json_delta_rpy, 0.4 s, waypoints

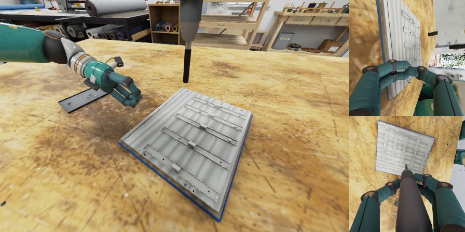R 411 58 290, -4 2 -100, -100 5 4, 21, tips 0 -19 143, 12 21 146, -12 18 146. L 415 182 75, -4 -87 -49, -29 -46 84, 0, tips 0 6 129, 12 -4 130, -12 -4 130. Base. Head 15 45. Camera 187 21 275, 68 18 -71, 26 -97 0

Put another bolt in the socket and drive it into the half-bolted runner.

{"right": {"position": {"x": 0.0, "y": 0.0, "z": 1.3}, "rotation": {"roll": 0.0, "pitch": -0.1, "yaw": 0.0}, "grip": 0.04, "thumb": {"thumb_x": 0.0, "thumb_y": 22.2, "thumb_z": -10.1}, "index": {"index_x": 0.0, "index_y": -22.0, "index_z": -9.0}, "middle": {"middle_x": 0.0, "middle_y": -15.7, "middle_z": -6.0}}, "left": {"position": {"x": 4.5, "y": 58.6, "z": -8.6}, "rotation": {"roll": 14.8, "pitch": 8.1, "yaw": 8.4}, "thumb": {"thumb_x": 0.0, "thumb_y": -1.6, "thumb_z": -1.0}, "index": {"index_x": 0.0, "index_y": 1.3, "index_z": -1.2}, "middle": {"middle_x": 0.0, "middle_y": 0.9, "middle_z": -0.7}}, "base": {"forward": 0.0, "left": 0.1, "turn_left": 0.0}, "head": {"pan": -0.1, "tilt": 0.0}}
